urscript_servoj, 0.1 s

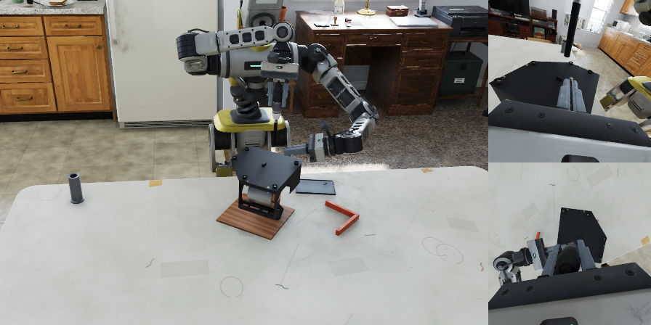R joints 117 12 -86 85 -84 102 -91, 463 -17 418, 31 -10 -95, -30 -95 0, 30. L joints 52 31 -50 78 -52 78 -79, 454 31 241, -29 -92 -24, -95 31 -1, 2. Torso joints 422. Base. Camera 1886 -377 1037, -85 16 -49, 17 99 3
servoj([2.0398, 0.2101, -1.5010, 1.4757, -1.4613, 1.7762, -1.5811]) # right
rq_move(185) # right
servoj([0.9031, 0.5458, -0.8719, 1.3615, -0.9049, 1.3564, -1.3725]) # left
rq_move(251) # left
set_torso([0.422])
set_base([0.000, 0.000, 0.0000])

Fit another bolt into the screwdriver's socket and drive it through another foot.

servoj([2.0408, 0.2096, -1.4999, 1.4753, -1.4604, 1.7772, -1.5806]) # right
rq_move(255) # right
servoj([0.8939, 0.4789, -0.8779, 1.3366, -0.9049, 1.3125, -1.3688]) # left
rq_move(255) # left
